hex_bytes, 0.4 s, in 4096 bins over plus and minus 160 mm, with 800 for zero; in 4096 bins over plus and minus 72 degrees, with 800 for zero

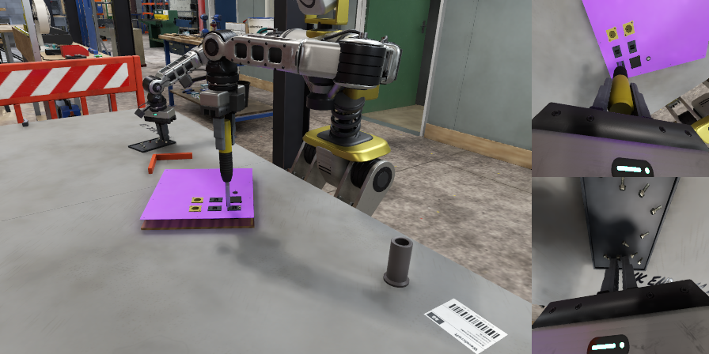R -389 469 1490, 6 99 15, -92 0 38, 8. L -91 285 874, 0 100 0, 45 0 89, 30. Base. Camera 485, 0 39 92, 100 0 0

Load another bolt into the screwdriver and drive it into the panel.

7FF7FB801800800800FFD80680C802800800800D05800800800
